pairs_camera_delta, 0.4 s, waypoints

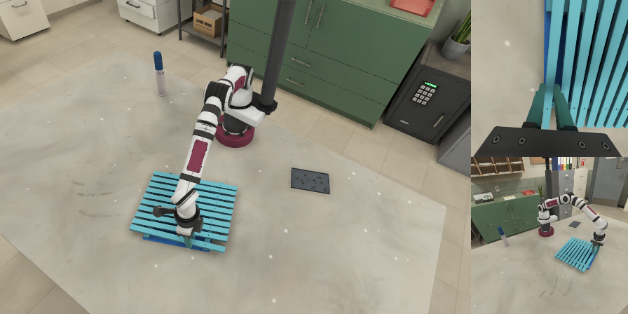R -140 259 918, -6 66 75, 22 -73 65, 17. Camera 902, 9 -65 -75

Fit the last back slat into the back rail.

position x=+0 y=+3 z=+0 rotation rx=+0.0 ry=+0.2 rz=+0.0 grip=-16
